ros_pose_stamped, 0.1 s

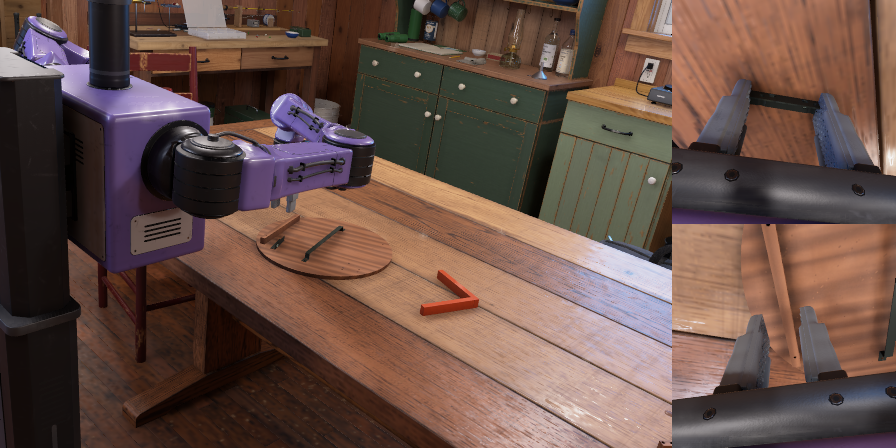R 505 61 77, 0 0 -100, 36 -93 0, 29. L 357 282 12, -1 0 -100, 87 -48 0, 55. Base. Camera -475 -987 639, 69 62 -38, 70 -71 12
right_pose: {position: {x: 0.5054, y: 0.0614, z: 0.0773}, orientation: {x: -0.983, y: -0.183, z: 0.000, w: 0.002}}
right_gripper: {position: 0.0287}
left_pose: {position: {x: 0.3573, y: 0.2822, z: 0.0124}, orientation: {x: 0.862, y: 0.508, z: -0.003, w: 0.001}}
left_gripper: {position: 0.0548}
base: {forward: 0.0000, left: 0.0000, turn_left: 0.000}

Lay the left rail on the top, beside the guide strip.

right_pose: {position: {x: 0.5028, y: 0.0565, z: 0.0901}, orientation: {x: -0.989, y: -0.144, z: -0.019, w: 0.026}}
right_gripper: {position: 0.0337}
left_pose: {position: {x: 0.3569, y: 0.2815, z: 0.0342}, orientation: {x: 0.862, y: 0.508, z: -0.003, w: 0.001}}
left_gripper: {position: 0.0448}
